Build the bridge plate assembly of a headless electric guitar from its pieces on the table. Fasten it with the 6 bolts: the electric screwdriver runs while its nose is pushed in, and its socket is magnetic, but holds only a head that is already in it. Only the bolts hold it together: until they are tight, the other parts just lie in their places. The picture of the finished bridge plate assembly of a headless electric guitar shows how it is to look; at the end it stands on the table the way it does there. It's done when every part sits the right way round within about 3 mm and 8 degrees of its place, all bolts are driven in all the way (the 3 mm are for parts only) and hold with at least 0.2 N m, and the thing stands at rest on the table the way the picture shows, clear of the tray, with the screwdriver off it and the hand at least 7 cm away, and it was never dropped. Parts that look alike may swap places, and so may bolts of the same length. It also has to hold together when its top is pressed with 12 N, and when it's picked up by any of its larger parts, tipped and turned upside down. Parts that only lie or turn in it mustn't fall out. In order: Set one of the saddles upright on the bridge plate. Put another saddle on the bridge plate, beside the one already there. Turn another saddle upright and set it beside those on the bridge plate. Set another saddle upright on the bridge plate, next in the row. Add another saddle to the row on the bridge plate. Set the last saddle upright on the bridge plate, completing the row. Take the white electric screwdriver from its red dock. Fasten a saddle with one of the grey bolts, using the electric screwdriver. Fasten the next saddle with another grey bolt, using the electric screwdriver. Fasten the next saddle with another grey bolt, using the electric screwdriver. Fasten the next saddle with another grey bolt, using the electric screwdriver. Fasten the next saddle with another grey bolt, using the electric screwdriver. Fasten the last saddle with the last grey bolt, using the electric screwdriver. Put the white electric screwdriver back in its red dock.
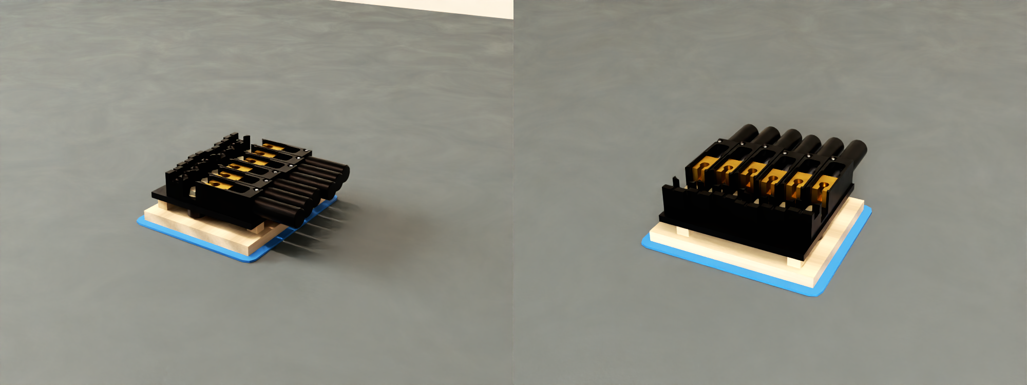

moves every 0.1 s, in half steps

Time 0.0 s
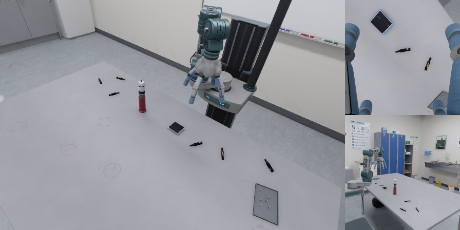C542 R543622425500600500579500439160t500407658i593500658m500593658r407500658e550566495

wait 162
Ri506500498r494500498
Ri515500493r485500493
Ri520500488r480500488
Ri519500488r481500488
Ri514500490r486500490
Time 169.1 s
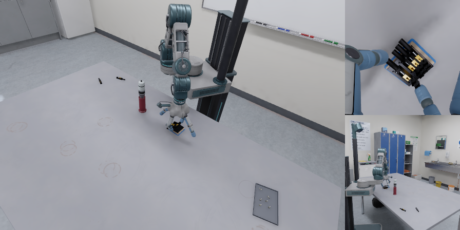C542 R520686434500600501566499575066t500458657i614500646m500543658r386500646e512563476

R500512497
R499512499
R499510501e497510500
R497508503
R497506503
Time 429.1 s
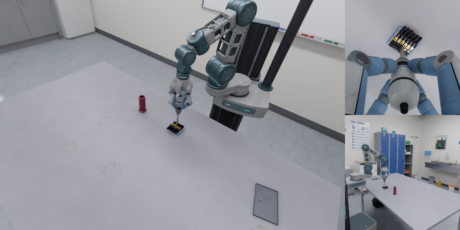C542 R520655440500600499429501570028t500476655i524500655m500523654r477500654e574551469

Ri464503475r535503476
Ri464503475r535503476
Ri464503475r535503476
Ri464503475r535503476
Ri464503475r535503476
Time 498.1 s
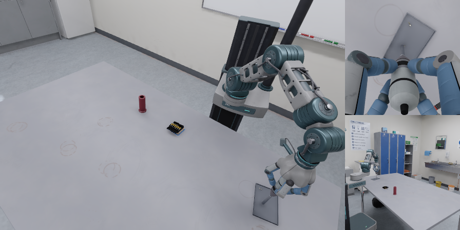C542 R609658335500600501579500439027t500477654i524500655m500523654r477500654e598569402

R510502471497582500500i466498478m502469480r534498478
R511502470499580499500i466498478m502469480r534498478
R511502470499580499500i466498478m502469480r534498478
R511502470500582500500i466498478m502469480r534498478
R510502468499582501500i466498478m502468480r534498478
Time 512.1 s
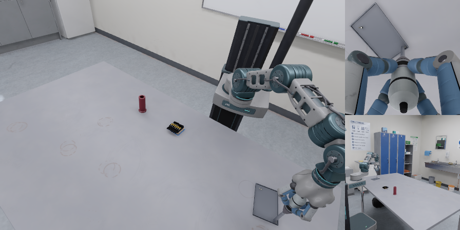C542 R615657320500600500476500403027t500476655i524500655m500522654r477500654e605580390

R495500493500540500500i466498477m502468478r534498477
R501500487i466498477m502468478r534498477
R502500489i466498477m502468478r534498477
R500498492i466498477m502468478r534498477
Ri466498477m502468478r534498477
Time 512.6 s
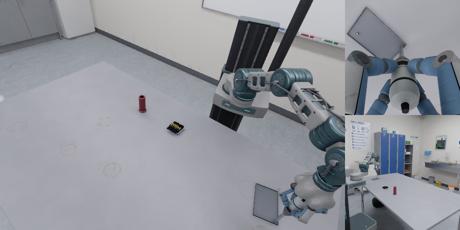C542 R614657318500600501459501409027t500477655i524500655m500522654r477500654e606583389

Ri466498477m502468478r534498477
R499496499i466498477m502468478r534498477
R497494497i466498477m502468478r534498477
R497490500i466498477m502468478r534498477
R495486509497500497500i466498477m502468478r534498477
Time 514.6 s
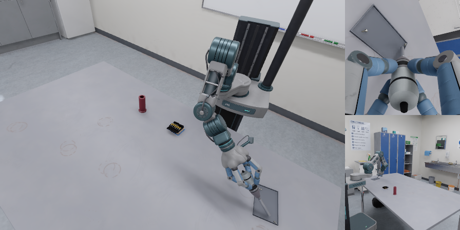C542 R588670345557561445449473418026t500477655i524500655m500522654r477500654e552573415

R477534525476500478500i466498477m502468478r534498477
R484526518482500484500i466498477m502468478r534498477
R489516512491500489500i466498477m502468478r534498477
R495506506495500493500i466498477m502468478r534498477
Ri466498477m502468478r534498477
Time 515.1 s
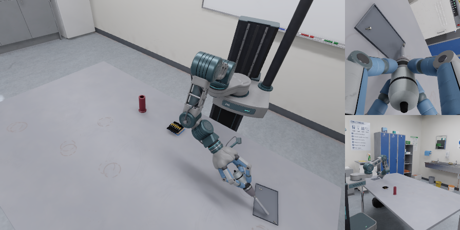C542 R584676349564545438445470422026t500477655i524500654m500522654r477500654e539587414

Ri466498477m502468478r534498477
Ri466498477m502468478r534498477
Ri466498477m502468478r534498477
Ri466498477m502468478r534498477
Ri466498477m502468478r534498477
Ri466498477m502468478r534498477
Ri466498477m502469478r534498477
Ri466498477m502469478r534498477
Ri466498478m502469479r534498477
Ri466498477m502469479r534498477
Ri466498477m502469479r534498477
Ri466498477m502469479r534498477
Ri466498477m502469479r534498477
Ri466498477m502469479r534498477
Rt500518491i466498477m502469479r534498477
Ri466498477m502469479r534498477
Ri466498477m502469479r534498477
Ri466498477m502469479r534498477
Ri466498477m502469479r534498477
Ri466498477m502469479r534498477
Ri466498477m502469479r534498477
Ri466498477m502469479r534498477
Ri466498477m502469479r534498477
Ri466498477m502469479r534498477
Ri466498477m502469479r534498477
Ri466498477m502469479r534498477
Ri466498477m502469479r534498477
R500498500i466498477m502469479r534498477
R503500497i466498477m502469479r534498477
R505500494i466498477m502469479r534498477
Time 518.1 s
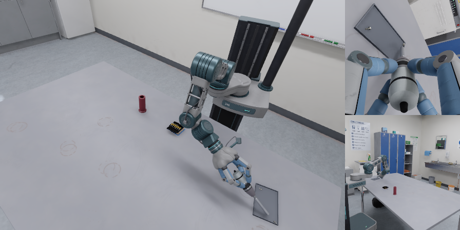C542 R585676348564544438445470422026t500477655i524500654m500522654r477500654e539587414

R507500493i466498477m502469479r534498477
R507502493i466497477m502469479r534498477
R507502493i466497477m502469479r534498477
R508502491i466497477m502469479r534497477
R507500493i466497477m502469479r534497477
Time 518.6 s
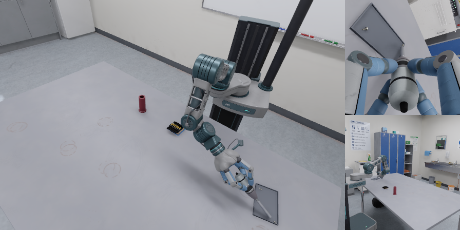C542 R586677346564545438445470422026t500477655i524500654m500522654r477500654e540588412

R507500493i466497477m502469479r534497477
R507502493i466497477m502469479r534497477
R507502493i466497477m502469479r534497477
R505502494i466497477m502469479r534497477
R505500494i466497478m502469480r534497477
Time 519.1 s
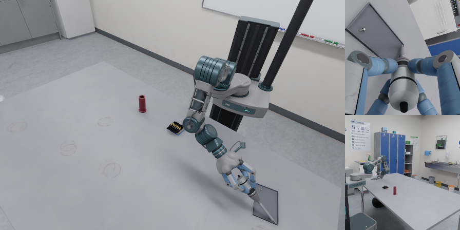C542 R588678344564545438445470422026t500477655i524500654m500522654r477500654e542589410

R504500496i466497478m502469480r534497477
R504500498i466497477m502469479r534497477
Ri466497477m502469479r534497477
R503500500i466497478m502469480r534497477
Ri466497478m502469480r534497477
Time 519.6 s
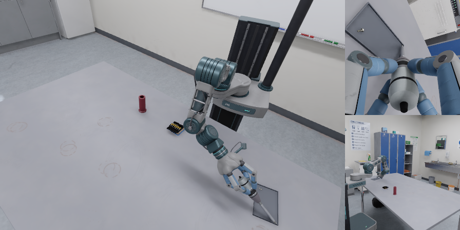C542 R589678343564545438445470422026t500477655i524500655m500522654r477500654e543590409

R501500499i466497478m502469480r534497477
Ri466497478m502469480r534497477
R501498499i466497478m502469480r534497477
R501500499i466497478m502469480r534497477
R501500499i466497478m502469480r534497477
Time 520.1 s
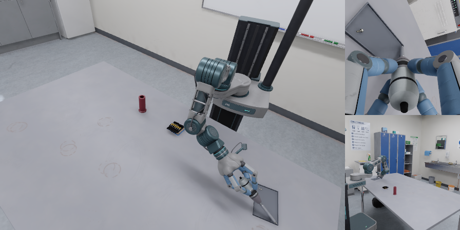C542 R590679343564544438445470422026t500477655i524500655m500522654r477500654e543590409

Ri466497478m502469480r534497477
R501500499i466497478m502469480r534497477
Ri466497478m502469480r534497477
R500498500i466497478m502469480r534497477
Ri466497478m502469480r534497477
Ri466497478m502469480r534497477
Ri466497478m502469480r534497477
Ri466497478m502469480r534497477
Ri466497478m502469480r534497477
Ri466497478m502469480r534497477
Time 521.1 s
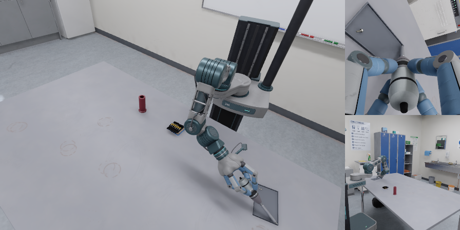C542 R590679343564544438445470422026t500477655i524500655m500522654r477500654e543590408

Ri466497478m502469480r534497477
Ri466497478m502469480r534497477
Ri466497478m502469480r534497477
Ri466497478m502469480r534497477
Ri466497478m502469480r534497477
R500500497i466497478m502469480r534497477
R501500496511508491500i466497478m502469480r534497477
R501498496529522472500i466497478m502469480r534497477
R503498497542532457500i466497478m502469480r534497477
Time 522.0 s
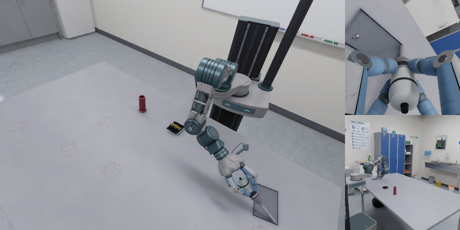C542 R590678342564544437435489425026t500477655i524500655m500522654r477500654e543590408

R501500499549534453500i466497478m502469480r534497477
R501500499550534451500i466497478m502469479r534497477
R501498499549536453500i466497478m502469479r534497477
R501498499548536451500i466497478m502469480r534497477
R500500497548536451500i466497478m502469480r534497477
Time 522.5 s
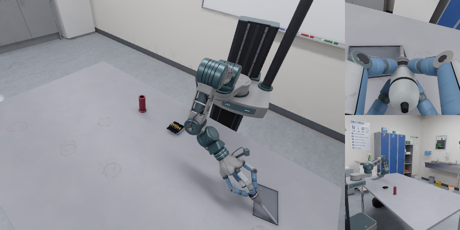C542 R590678342564545438424544453026t500477655i524500655m500522654r477500654e543589406

R499500499549536453500i466497477m502469479r534497476
R499498499548536454500i466497477m502469479r534497476
R501500499548534454500i466497478m502469479r534497477
R500500500548534451500i466497477m502469479r534497477
R500500500548536451500i466497477m502469479r534497477
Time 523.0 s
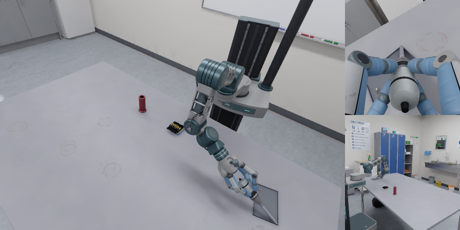C542 R590679342564545438447584505026t500477655i524500655m500522654r477500654e544590405

R501500499548536454500i466497477m502469479r534497477
R501498499548534454500i466497477m502469479r534497477
R501500499549534453500i466497477m502469479r534497477
R501500499537528463500i466497477m502469479r534497477
R501498499518514484500i466497477m502469479r534497477
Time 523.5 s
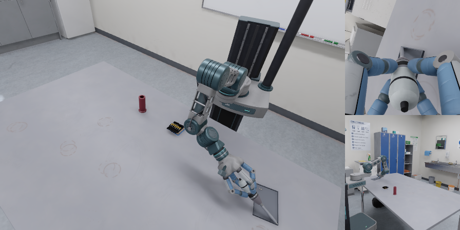C542 R590679342564545438493584554026t500477655i524500655m500522654r477500654e544590405

R501496499504504496500i466497477m502469479r534497477
R501496499i466497477m502469479r534497477
R501496499i466497477m502469479r534497477
R503496497i466497477m502469480r534497477
R500494500i466497477m502469480r534497477
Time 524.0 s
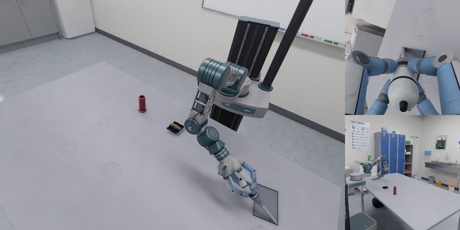C542 R590678341564545438494584554026t500477655i524500655m500522654r477500654e545589405

R496492507i466497477m502469480r534497477
R497480506503500508500i466497477m502469480r534497477
R507458498512496522500i466497477m502469480r534497477
R522444488518492533500i466497477m502469480r534497477
R532440480524492539500i466497477m502469480r534497477
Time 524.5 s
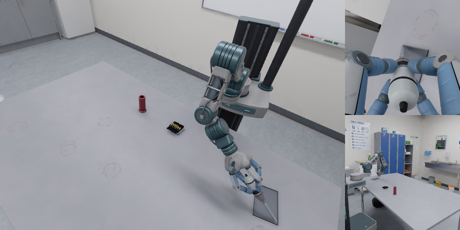C542 R592670341557561445478576561026t500477655i524500655m500522654r477500654e555574409

R533442473526492540500i466497477m502469480r534497477
R535444467526490540500i466497477m502469480r534497477
R541448464526490540500i466497477m502469480r534497477
R542450460527490541500i466497477m502469480r534497477
R545456460529490540500i466497477m502469480r534497477
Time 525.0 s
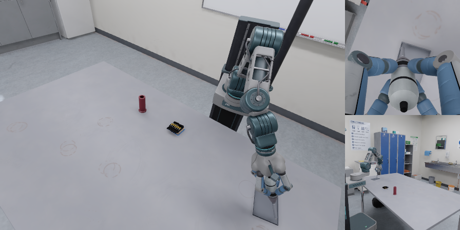C542 R601658334536587466451549572026t500477655i524500655m500522654r477500654e583561413

R545462457528488537500i466497477m502469480r534497477
R546468456528488537500i466497477m502469480r534497477
R548474454528488537500i466497477m502469480r534497477
R549480458527488533500i466497477m502469480r534497477
R540488466522492526500i466497477m502469480r534497477
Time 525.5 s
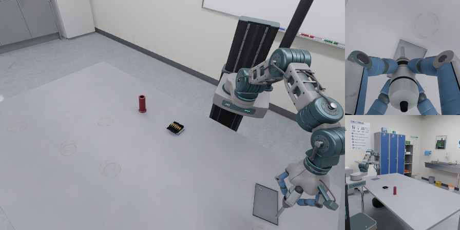C542 R613651322505600495432507573026t500477655i524500655m500522654r477500654e602570398

R525494479515496516500i466497477m502469480r534497477
R512498492i466497477m502469480r534497477
R503498500i465497477m502469480r534497477
Ri465497477m502470480r534497477
Ri465497477m502470480r534497477
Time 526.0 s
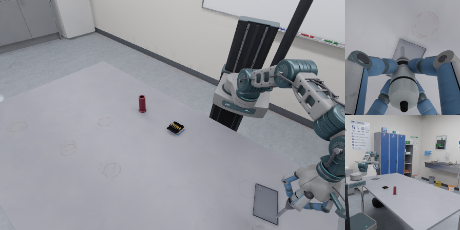C542 R615651321500600500431500572026t500477655i524500655m500522654r477500654e608577392

Ri465497477m502470480r534497477
Ri465497477m502470480r534497477
Ri465497477m502470480r534497477
Ri465497477m502470480r534497477
Ri465497477m502470480r534497477
Ri465497477m502470480r534497477
Ri465497477m502470480r534497477
Ri465497477m502470480r534497477
Ri465497477m502470480r534497477
Ri465497477m502470480r534497477
R500498500500498500500i465497477m502470480r534497477
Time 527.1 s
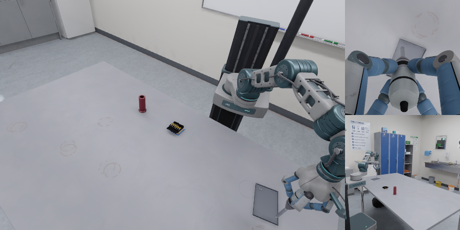C542 R615651321500600500431500572026t500477655i524500655m500522654r477500654e608577392

Ri465497477m502470480r534497477
Ri465497477m502470480r534497477
Ri465497477m502470480r534497477
Ri465497477m502470480r534497477
Ri465497477m502470480r534497477
Ri465497477m502470480r534497477
Ri465497477m502470480r534497477
Ri465497477m502470480r534497477
Ri465497477m502470480r534497477
Ri465497477m502470480r534497477
Ri465497477m502470480r534497477
Ri465497477m502470480r534497477
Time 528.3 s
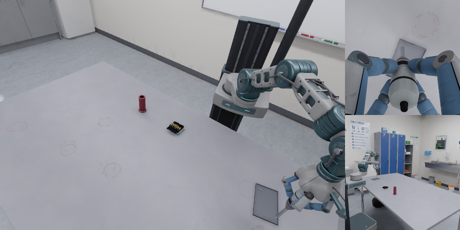C542 R615651321500600500430500572026t500477655i524500655m500522654r477500654e608577392

Ri465497477m502470480r534497477
Ri465497477m502470480r534497477
Ri465497477m502470480r534497477
Ri465497477m502470480r534497477
Ri465497477m502470480r534497477
R499492501i465497477m502470480r534497477
R497482506i465497477m502470480r534497477
R487474518i465497477m502470480r534497477
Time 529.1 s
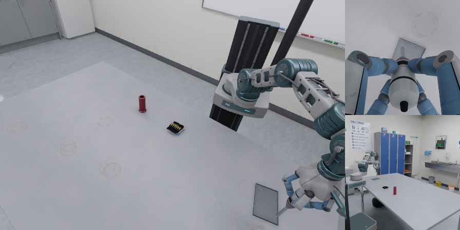C542 R615650321500600500430500572026t500477655i524500655m500522654r477500654e608576393

R466472542i465497477m502470480r534497477
R450474563i465497477m502470480r534497477
R444478573i465497477m502470480r534497477
R444482576i465497477m502470480r534497477
R442482577i465497477m502470481r534497478e460458567
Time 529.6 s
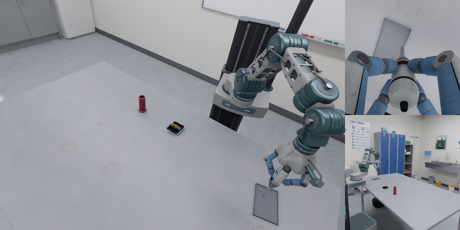C542 R603644337500600499430501572026t500477655i524500655m500522654r477500654e601562407

R440480578i465497477m502470481r534497478
R438482576i465497477m502470481r534497478
R442484575i465497477m502470480r534497477
R444484576503498500500i465497477m502470480r534497477
R444486576i465497477m502470480r534497477
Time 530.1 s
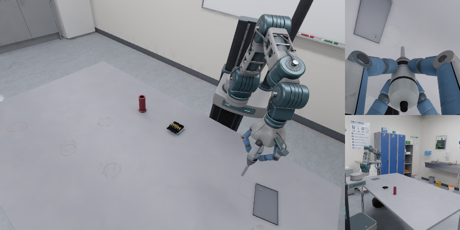C542 R585640359501600499430501571026t500477655i524500655m500522654r477500654e592554426

R442488575i465497477m502470480r534497477
R442490575i465497477m502470481r534497477
R442492577i465497477m502470481r534497477
R441494579i465497477m502470481r534497477
R441496576i465497477m502470481r534497477
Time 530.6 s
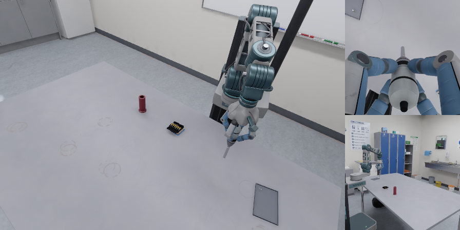C542 R570638380501600499430501571026t500477655i524500655m500522654r477500654e587551445

R439498575t500519490i465497477m502470481r534497477
R439500575501498501500i465497477m502470481r534497477e483500557
R441500576i465497477m502470481r534497477
R441502576i465497477m502470481r534497478
R442502575i465497477m502470481r534497477
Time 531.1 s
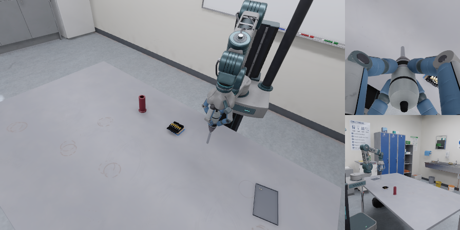C542 R554639400500600499429500570026t500477655i524500655m500522654r477500654e584551460

R444504576i465497477m502470481r534497477
R442506577i465497477m502470481r534497477
R441508576i465497477m502470481r534497477
R439508575i465497477m502470481r534497477
R441508576i465497477m502470481r534497477
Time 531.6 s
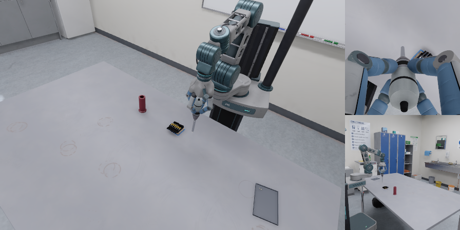C542 R539641418500600499429501570026t500477655i524500655m500522654r477500654e583552471

R442508577i465497477m502470481r534497477
R442506575i465497477m502470481r534497477
R449514564i465497477m502470481r534497477e478498518
R464530545500498500500i465497477m502470481r534497477
R480536528i465497477m502470481r534497477
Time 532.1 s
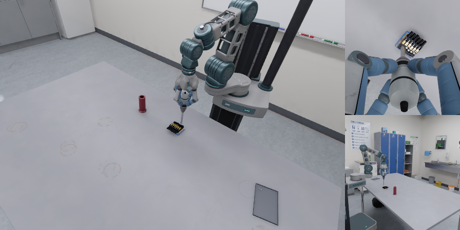C542 R525647436501600499428501570026t500477655i524500655m500522654r477500654e578552475

R492530509501500501500i465497477m502470481r534497477
R499518501i465497477m502470481r534497477
Ri465497477m502470481r534497477
Ri465497477m502470481r534497477
Ri465497477m502470481r534497477
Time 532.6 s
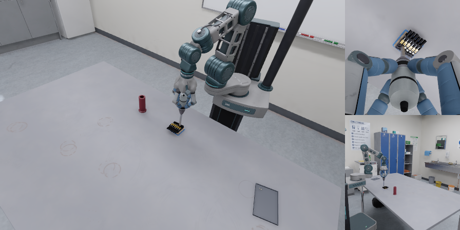C542 R524651437500600500428500570026t500477655i524500655m500522654r477500654e576551474

Ri465497477m502470481r534497477
Ri465497477m502470481r534497477
Ri465497477m502470481r534497477
Ri465497477m502470481r534497477
Ri465497477m502470481r534497477
Ri465497477m502470481r534497477
Ri465497477m502470481r534497477
Ri465497477m502470481r534497477
Ri465497477m502470481r534497477
Ri465497477m502470481r534497477
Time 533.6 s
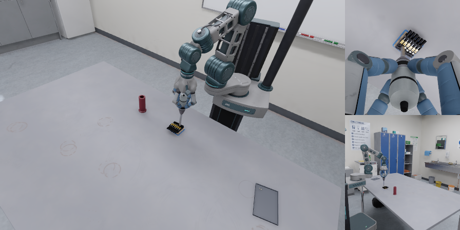C542 R524651437500600500428500570026t500477655i524500655m500522654r477500654e576552474

Ri465497477m502470481r534497477
Ri465497477m502470481r534497477
Ri465497477m502470481r534497477
Ri465497477m502470481r534497477
Ri465497477m502470481r534497477
Ri465497477m502470481r534497477
Ri465497477m502470481r534497477
Ri465497477m502470481r534497477
Ri465497477m502470481r534497477
Ri465497477m502470481r534497477
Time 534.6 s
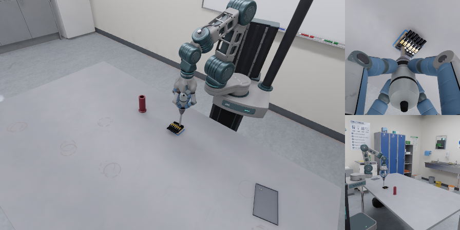C542 R524651437500600500428500570026t500477655i524500655m500522654r477500654e576552474

R500502500i465497477m502470481r534497477
R500506500i465497477m502471481r534497477
R503506500i465497477m502471481r534497477
R503504500i465497477m502471481r534497477
R500502500i465497477m502471481r534497477
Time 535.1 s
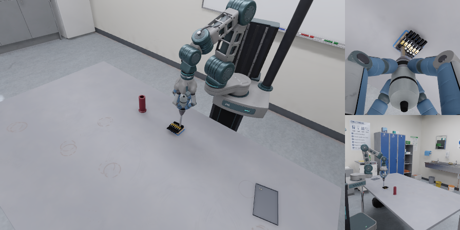C542 R525653437500600500428500570026t500477655i524500655m500522654r477500654e576551473

R500502500i465497477m502471481r534497477
R500502500i465497477m502471481r534497477
R500502500i465497477m502471481r534497477
Ri465497477m502471481r534497477
R500502500i465497477m502471481r534497477
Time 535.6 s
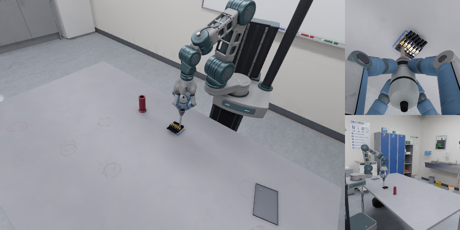C542 R525653437500600500428500570026t500477655i524500655m500522654r477500654e575551473

R500502500i465497477m502471481r534497477
R500504500i465497477m502471481r534497477
Ri465497477m502471481r534497477
R500498500i465497476m502471481r534497477
R500498500i465497476m502471481r534497477
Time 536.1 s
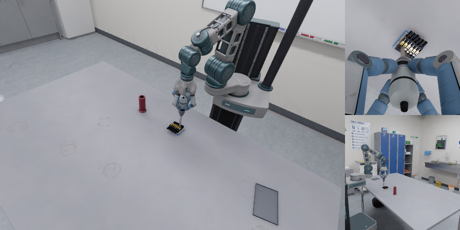C542 R525654437500600500428500570026t500477655i524500655m500522654r477500654e575551473

Ri465497477m502471481r534497477
Ri465497477m502471481r534497477
Ri465497476m502471481r534496477
Ri465496476m502471481r534496477
Ri465496476m502471481r534496477
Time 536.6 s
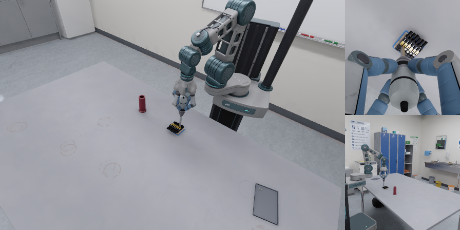C542 R525654437500600500428500570026t500477655i524500655m500522654r477500654e575551473

Ri465496477m502471481r534496477
Ri465496476m502471481r534496477
Ri465496476m502471481r534496477
Ri465496476m502471481r534496477
R500500500i465496476m502471481r534496477
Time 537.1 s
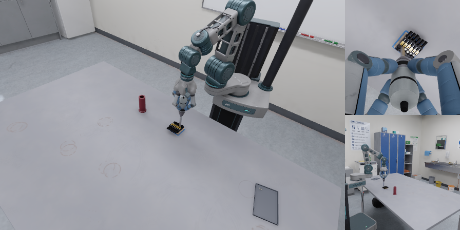C542 R525654437500600500428500570026t500477655i524500655m500522654r477500654e575551473

R500504500i465496476m502471481r534496477
R500506500i465496476m502471481r534496477
R500508500i465496476m502471481r534496477
Ri465496476m502471481r534496477
Ri465496476m502471481r534496477
